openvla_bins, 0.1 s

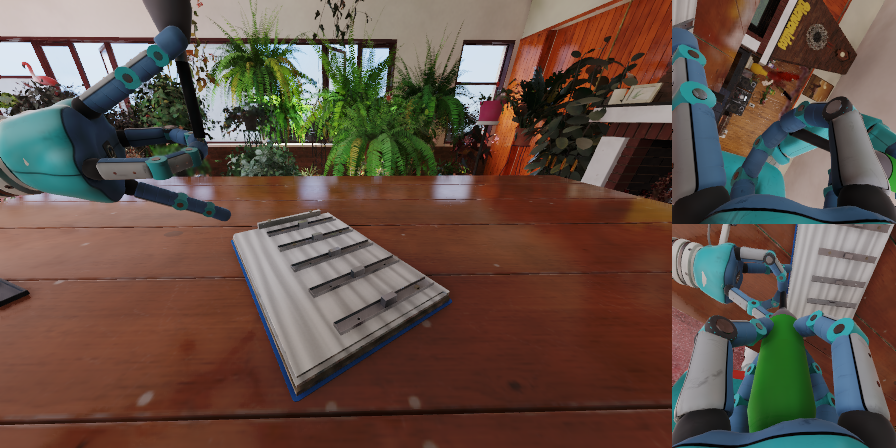R -130 -197 164, 0 90 43, 99 5 -9, 26, tips 0 -20 122, 20 0 122, 0 19 122, -21 0 122. L -129 -77 224, 92 -18 35, -39 -60 70, 0, tips 0 5 111, 83 0 119, 0 -5 111, -83 0 119. Base. Head -24 25. Camera 213, 0 -91 -42

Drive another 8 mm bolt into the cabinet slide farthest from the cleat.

128 128 128 128 128 128 23 128 128 128 128 128 128 128 128 128 128 128 128 128 127 128 128 128 128 1 128 128 128 128 128 128 128 128 128 128 128 128 128 128 128 128 128
